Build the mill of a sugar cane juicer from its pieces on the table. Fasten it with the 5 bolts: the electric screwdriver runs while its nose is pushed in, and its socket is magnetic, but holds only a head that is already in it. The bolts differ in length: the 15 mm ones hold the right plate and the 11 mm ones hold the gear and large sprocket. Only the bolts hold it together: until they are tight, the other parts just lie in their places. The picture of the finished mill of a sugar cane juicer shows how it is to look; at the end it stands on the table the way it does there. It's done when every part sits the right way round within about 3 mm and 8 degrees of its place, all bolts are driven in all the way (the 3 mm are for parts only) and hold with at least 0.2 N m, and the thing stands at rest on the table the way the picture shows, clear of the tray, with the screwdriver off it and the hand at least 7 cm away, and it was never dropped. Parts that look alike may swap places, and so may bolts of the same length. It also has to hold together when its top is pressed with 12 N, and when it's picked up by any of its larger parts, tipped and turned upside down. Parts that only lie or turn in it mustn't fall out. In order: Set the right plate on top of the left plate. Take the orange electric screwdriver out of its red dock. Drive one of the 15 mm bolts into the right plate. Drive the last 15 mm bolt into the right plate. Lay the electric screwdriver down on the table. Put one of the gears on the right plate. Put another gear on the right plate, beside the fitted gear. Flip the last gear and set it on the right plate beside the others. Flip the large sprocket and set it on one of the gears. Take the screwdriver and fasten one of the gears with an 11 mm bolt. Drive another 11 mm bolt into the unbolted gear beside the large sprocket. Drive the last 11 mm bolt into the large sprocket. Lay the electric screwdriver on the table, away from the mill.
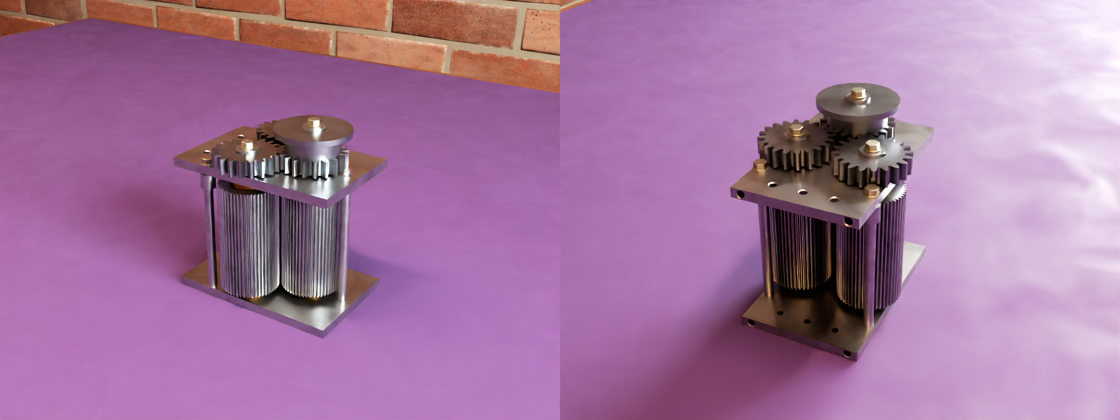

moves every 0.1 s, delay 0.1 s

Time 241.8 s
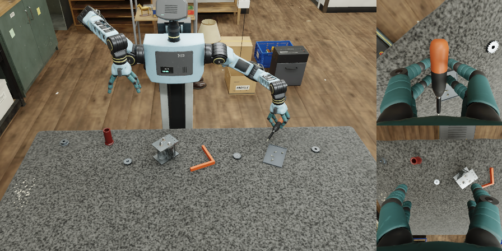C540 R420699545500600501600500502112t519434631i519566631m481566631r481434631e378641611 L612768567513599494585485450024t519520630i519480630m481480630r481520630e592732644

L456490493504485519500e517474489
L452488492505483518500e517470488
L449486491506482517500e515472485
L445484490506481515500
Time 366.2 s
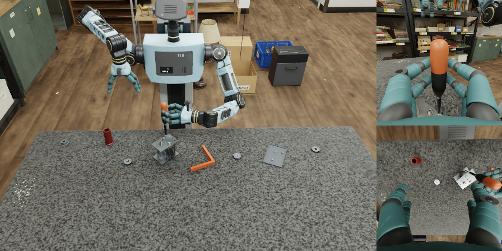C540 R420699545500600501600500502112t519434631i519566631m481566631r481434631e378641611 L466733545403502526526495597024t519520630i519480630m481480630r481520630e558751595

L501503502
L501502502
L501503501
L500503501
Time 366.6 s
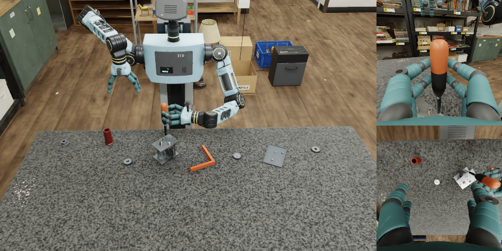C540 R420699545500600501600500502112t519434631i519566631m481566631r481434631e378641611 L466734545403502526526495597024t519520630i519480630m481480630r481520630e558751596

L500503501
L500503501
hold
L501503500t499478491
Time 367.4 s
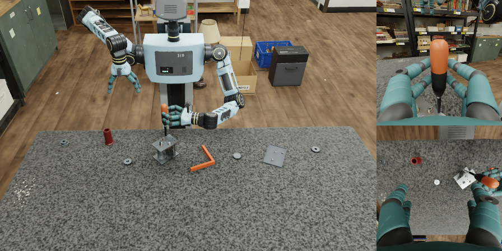C540 R420699545500600501600500502112t519434631i519566631m481566631r481434631e378641611 L466735545403502526526495597024t518520630i519480630m481480630r481520630e558751596

L500504500
L500504500
L500504501
L500504501
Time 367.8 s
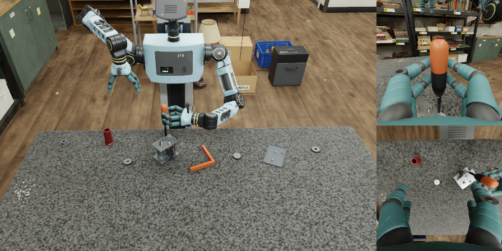C540 R420699545500600501600500502112t519434631i519566631m481566631r481434631e378641611 L466736545403501526526495597024t518520630i519480630m481480630r481520630e557752596

L501505501
hold
L500505500
hold
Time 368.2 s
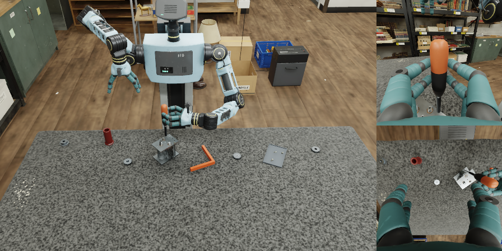C540 R420699545500600501600500502112t519434631i519566631m481566631r481434631e378641611 L466736545403501526526495597024t518520630i519480630m481480630r481520630e557752596

hold
L500505501
L500505501
L500506501
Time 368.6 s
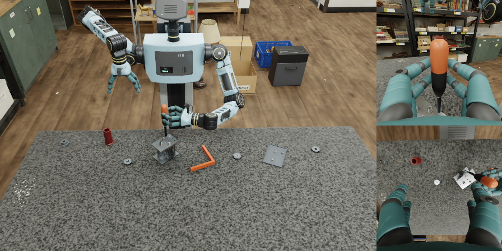C540 R420699545500600501600500502112t519434631i519566631m481566631r481434631e378641611 L466736545403501526526495597024t518520630i519480630m481480630r481520630e557752596

hold
hold
L500506500
hold
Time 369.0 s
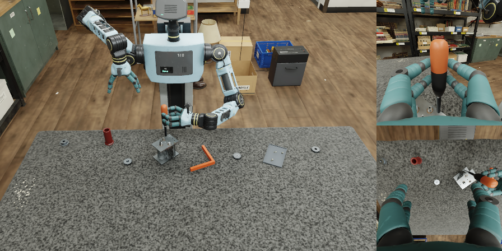C540 R420698545500600501600500502112t519434631i519566631m481566631r481434631e378641611 L466736545403501526526495597024t518520630i519480630m481480630r481520630e557752596

L500507500
hold
L500506501t500476489m500535481r500465481
hold
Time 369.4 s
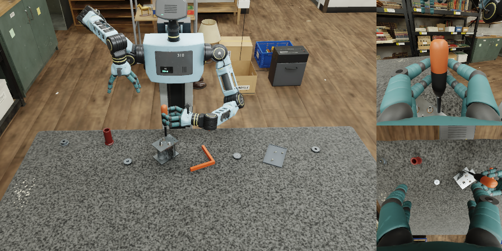C540 R420698545500600501600500502112t519434631i519566631m481566631r481434631e378641611 L466736545403501526526495597024t518520630i519480630m481480630r481520630e557752596

hold
hold
hold
hold
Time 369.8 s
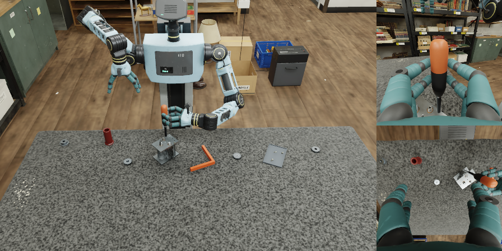C540 R420699545500600501600500502112t519434631i519566631m481566631r481434631e378641611 L466737545403501526525495597024t519520630i519480630m481480630r481520630e557752596

hold
hold
hold
hold
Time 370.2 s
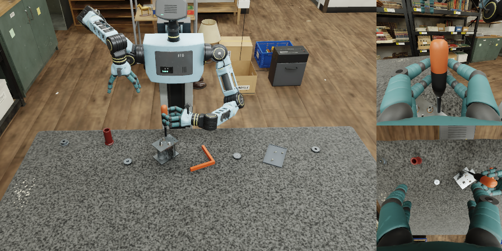C540 R420699545500600501600500502112t519434631i519566631m481566631r481434631e378641611 L466737545403501526525495597024t519520630i519480630m481480630r481520630e557752596

hold
hold
hold
hold
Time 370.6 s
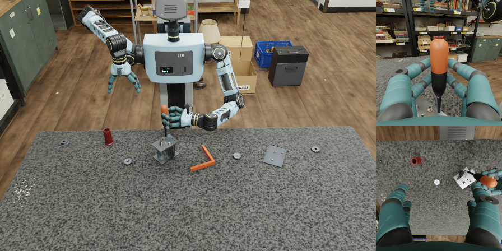C540 R420699545500600501600500502112t519434631i519566631m481566631r481434631e378641611 L466737545403501526525495597024t519520630i519480630m481480630r481520630e557752597

hold
hold
hold
hold
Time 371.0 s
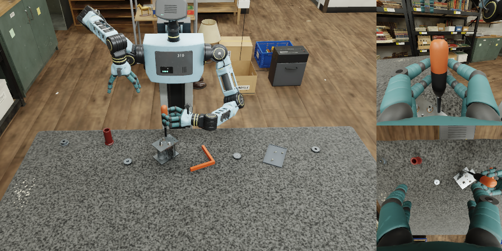C540 R420699545500600501600500502112t519434631i519566631m481566631r481434631e378641611 L466737545403501526525495597024t519520630i519480630m481480630r481520630e557752597

hold
Li500533482m500533482r500464479
Lm500534482r500464480
hold
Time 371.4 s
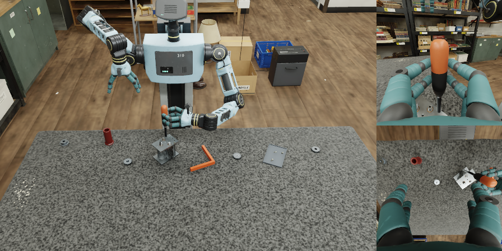C540 R420698545500600501600500502112t519434631i519566631m481566631r481434631e378641611 L466737545403501525525496597024t519520630i519480630m481481630r481520631e557752597

hold
Li500534482
hold
hold
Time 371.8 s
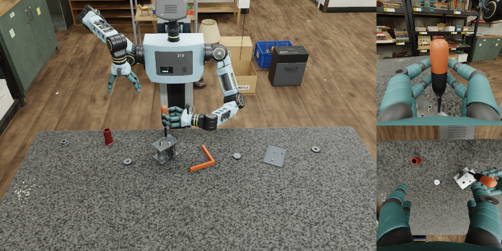C540 R420698545500600501600500502112t519434631i519566631m481566631r481434631e378641611 L466737545403501526525495597024t519520630i519480630m481480630r481520631e557752597

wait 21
Lr500464480
hold
hold
hold
hold
hold
hold
hold
hold
hold
hold
hold
hold
hold
hold
hold
hold
hold
hold
hold
hold
L501502501
L501499501
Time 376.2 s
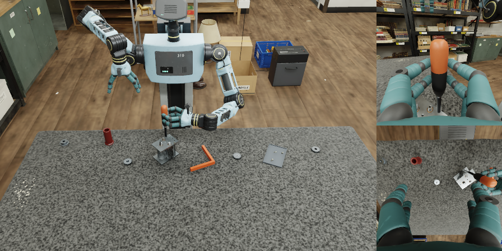C540 R420699545500600501600500502112t519434631i519566631m481566631r481434631e378641611 L466737545403501526525496597024t519520630i519480630m481480630r481520631e557752597

L501497500
L500494500
L500492501
L500488502
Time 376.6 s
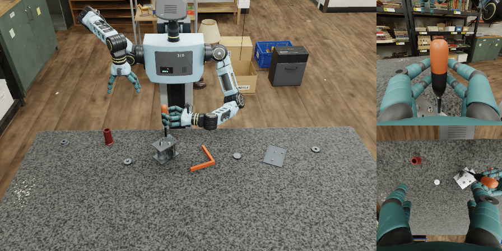C540 R420699545500600501600500502112t519434631i519566631m481566631r481434631e378641611 L466736545403502526526495597024t518520630i519480630m481480630r481520631e558752596

L501483504
L502484507
L502488510
L501493510
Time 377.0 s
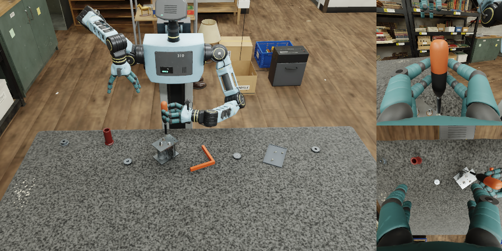C540 R420698545500600501600500502112t519434631i519566631m481566631r481434631e378641611 L467731547403502525525495597024t518520630i519480630m481480630r481520631e559751596

L501497508
hold
L501499503
Lr500464479
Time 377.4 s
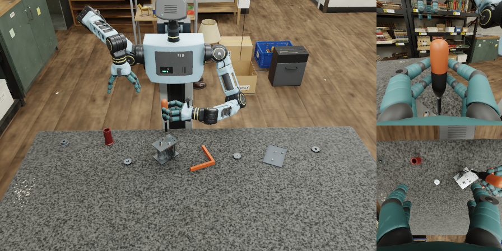C540 R420699545500600501600500502112t519434631i519566631m481566631r481434631e378641611 L467730548403502526525495597024t518520630i519480630m481480630r481520631e559751597

hold
hold
hold
hold
Lr500465480
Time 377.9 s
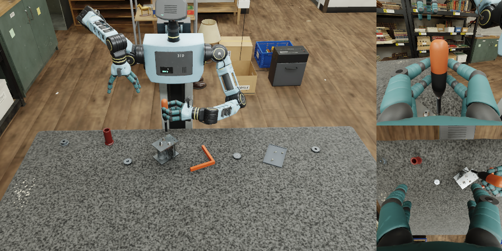C540 R420699545500600501600500502112t519434631i519566631m481566631r481434631e378641611 L467730548403502526526495597024t519520630i519480630m481480630r481520630e560751597

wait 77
Li499535481
Li499535481m499535481
Li499535481m499535481r499465480
Li499535481m499535481r499465480
Li499535481m499535481r499465480
Li499535481m499535481r499465480
Li499535481m499535481r499465480
Li499535481m499535481r499465480
Li499535481m499535481r499465480
Li499535481m499535481r499465480
Li499535481m499535481r499465480
Li499535481m499535481r499465480
Li499535481m499535481r499465480
Li499535481m499535481r499465480
Li499535481m499535481r499465480
Lt501477490i499535481m499535481r499465480
Li499535481m499535481r499465480
Li499535481m499535481r499465480
Lt500477490i499535481m499535481r499465480
Li499535481m499535481r499465480
Li499535481m499535481r499465480
Li499535481m499535481r499465480
Li499535481m499535481r499465480
Li499535481m499535481
Li499535481m499535481
Lm499535481
hold
hold
hold
hold
hold
hold
hold
hold
hold
hold
hold
hold
hold
hold
hold
hold
hold
hold
hold
hold
hold
hold
hold
hold
hold
hold
hold
hold
hold
hold
hold
hold
hold
hold
hold
hold
hold
hold
hold
hold
hold
hold
hold
hold
hold
hold
hold
hold
L500496502
L501491502
L504484503500500498500
L508480504500500496500
L515486505499500491500
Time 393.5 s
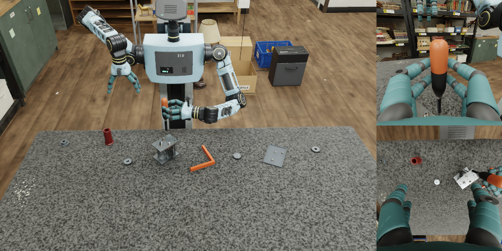C540 R420699545500600501600500502112t519434631i519566631m481566631r481434631e378641611 L467728549403502526526495597024t519520630i519480630m481480630r481520630e560751596

L522496505498501486500e525482492
L528507506498501481500
L532512506498501478500
L536516506498501477500
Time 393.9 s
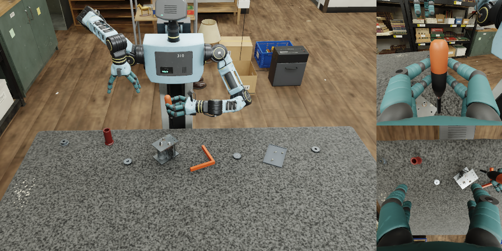C540 R420699545500600501600500502112t519434631i519566631m481566631r481434631e378641611 L475727550405520526525492597024t519520630i519480630m481480630r481520630e570743594

L539519505498501476500
L542522506499500476500
L544524506499499476500
L547527506499499476500
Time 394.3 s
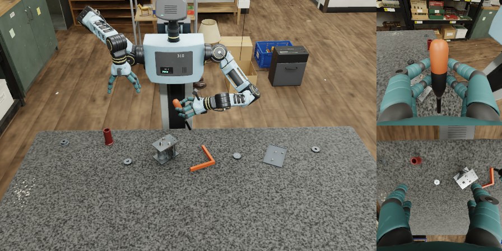C540 R420699545500600501600500502112t519434631i519566631m481566631r481434631e378641611 L487733552413542526523488597024t519520630i519480630m481480630r481520630e577738595

L549528505498499476500
L549530504498498476500
L547530505497497476500
L545529506497497476500
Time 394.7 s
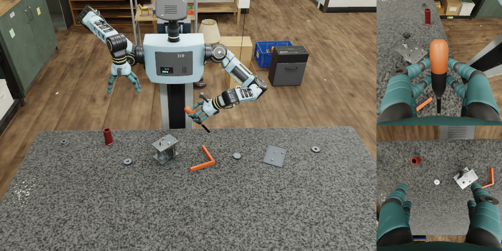C540 R420699545500600501600500502112t519434631i519566631m481566631r481434631e378641611 L503743553427565523517484597024t519520630i519480630m481480630r481520630e586731600

L544529507497497475500
L541529507496497476500
L538529508496496476500
L536530508495496476500
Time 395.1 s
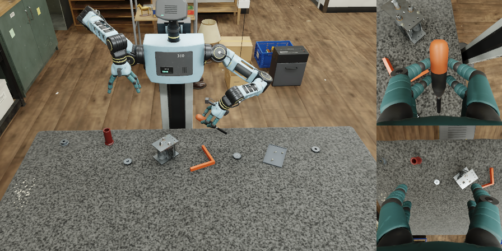C540 R420699545500600501600500502112t519434631i519566631m481566631r481434631e378641611 L519754555447583518508484598024t519520630i519480630m481480630r481520630e593724605

L536530508495497476500
L535529506494497476500
L533529505493497477500
L529530504493497478500
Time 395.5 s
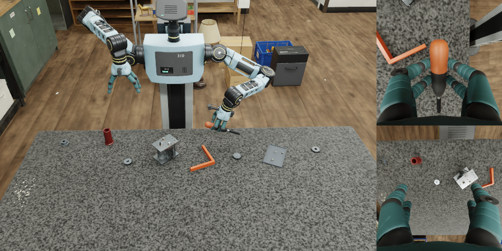C540 R420699545500600501600500502112t519434631i519566631m481566631r481434631e378641611 L532765557471595511500488599024t519520630i519480630m481480630r481520630e596720610

L526532503493497479500t499477490
L521534502495498482500
L516534502496498487500
L509531502497499492500t500477490
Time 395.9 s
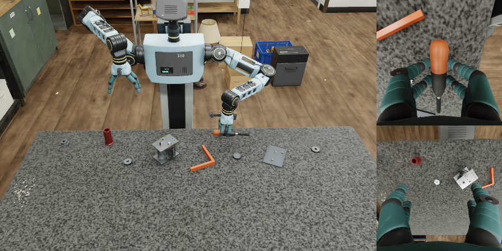C540 R420699545500600501600500502112t519434631i519566631m481566631r481434631e378641611 L543776558495600503495497600024t518520630i519480630m481480630r481520630e597720612

L504525502
L501517502
L500512502
L499508502
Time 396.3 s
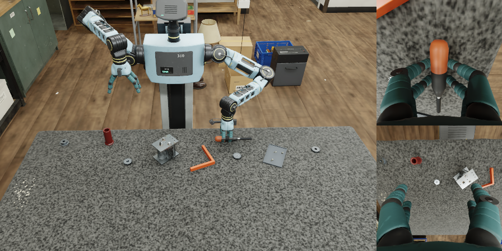C540 R420699545500600501600500502112t519434631i519566631m481566631r481434631e378641611 L545786558502600501494499600024t518520630i519480630m481480630r481520630e596722613

L499506502
L499503501
L499501501
hold
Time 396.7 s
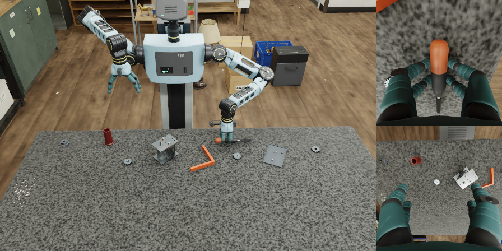C540 R420699545500600501600500502112t519434631i519566631m481566631r481434631e378641611 L545788558502600501494499600024t518520630i519480630m481480630r481520630e596723613

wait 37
Li500535480
hold
hold
hold
hold
hold
hold
hold
hold
hold
hold
hold
hold
hold
hold
hold
hold
hold
hold
hold
hold
hold
hold
hold
hold
hold
hold
hold
hold
hold
hold
hold
hold
hold
hold
Lt500478491i500534482m500534482r500466482
L500499501t500489496i500517493m500518493r500482493
Lt500501500i500499500m500499500r500501500
Lt500502500i500498500m500498500r500502500
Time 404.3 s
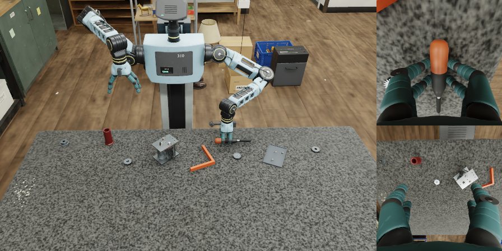C540 R420699545500600501600500502112t519434631i519566631m481566631r481434631e378641611 L545788558502600501494500600024t518520630i519480630m481480630r481520630e596723613

Lt500504500i500496500m500496500r500504500
Lt500511500i500490500m500490500r500511500
Lt500512500i500488500m500489500r500511500
Lt500508500i500492500m500492500r500508500
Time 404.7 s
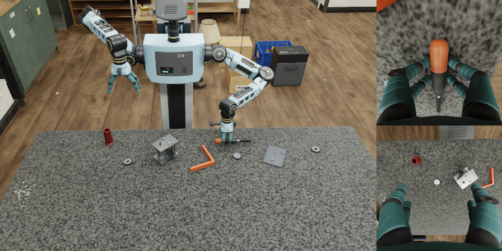C540 R420699545500600501600500502112t519434631i519566631m481566631r481434631e378641611 L545788558502600501494500600035t518525630i519475631m481475631r481525631e596723613

hold
hold
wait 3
L499498501
L499495501r500501500
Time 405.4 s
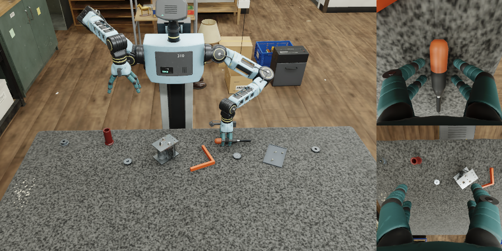C540 R420699545500600501600500502112t519434631i519566631m481566631r481434631e378641611 L545788558502600501494500600050t518533630i519467630m481467631r481532631e596723613

L499487500
L500479499
L508473496501502500500
L520472491503505499500
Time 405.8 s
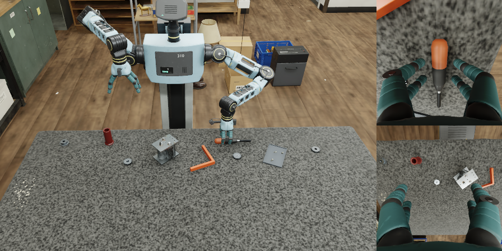C540 R420699545500600501600500502112t519434631i519566631m481566631r481434631e378641611 L545784558502600500494500600050t518533630i519467630m481467631r481533631e596722613

L534478486505508499500
L546488483507511499500
L555496482507513500500
L560501482506514500500m500499500r500501500
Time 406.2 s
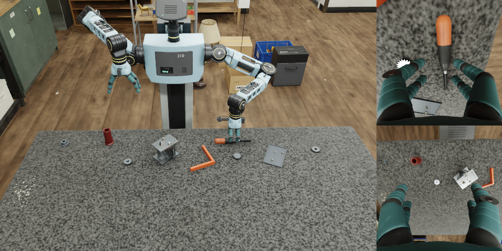C540 R420699545500600501600500502112t519434631i519566631m481566631r481434631e378641611 L557777553503600506504494600050t518533630i519467630m481467631r481533631e598717613

L563503482505514501500
L564504483503513502500
L565505485502512503500
L566506487500512503500
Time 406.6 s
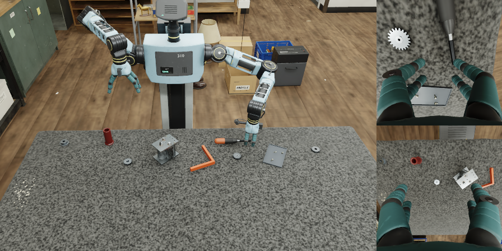C540 R420699545500600501600500502112t519434631i519566631m481566631r481434631e378641611 L578779547502599512520488597050t518533630i519467630m481466631r481534631e599714614

L565506490499512503500t500501501i500499501
L564505493497511503500
L561503495496510503500
L558502497495509502500
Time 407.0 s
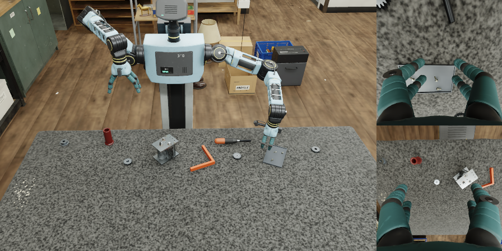C540 R420699545500600501600500502112t519434631i519566631m481566631r481434631e378641611 L600781543498599511533490594052t518534631i519466631m481466631r481534631e600713614

L551501500495508501500
L544501502495507500500
L533501503495505500500
L522501503496504500500
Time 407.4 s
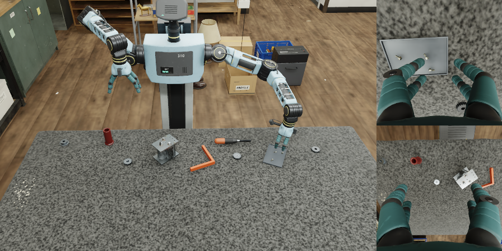C540 R420698545500600501600500502112t519434631i519566631m481566631r481434631e378641611 L619781543496600505543497590052t518534631i519466631m481466631r481534631e600713614

L512500503
hold
hold
L499499501500500499500
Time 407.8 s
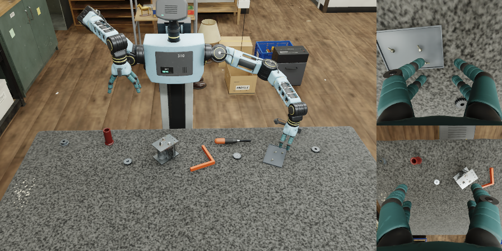C540 R420698545500600501600500502112t519434631i519566631m481566631r481434631e378641611 L622782543496600503545499590052t518534631i519466631m481466631r481534631e600712614

hold
hold
hold
B500501500
B500508500
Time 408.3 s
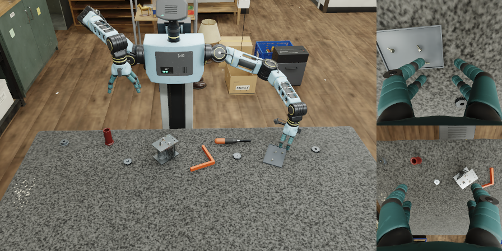C540 R420699545500600501600500502112t519434631i519566631m481566631r481434631e378641611 L622782543496600503545499590052t518534631i519466631m481466631r481534631e600712614

B500520500
B500534500
B500546500
B499553500
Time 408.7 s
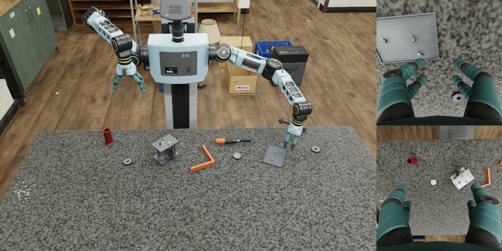C540 R428699545501600501600499502112t519434631i519566631m481566631r481434631e386641611 L631781543497600503545498590052t518534631i519466631m481466631r481534631e607712614

B499554499
B500550499
B500541500
B500529500
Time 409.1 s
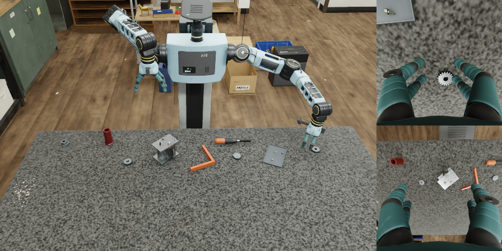C540 R452698546500600501600500502112t519434631i519566631m481566631r481434631e407641612 L654782544496600503545499589052t518534631i519466631m481466631r481534631e629712615

B500514500
L497497501
hold
hold
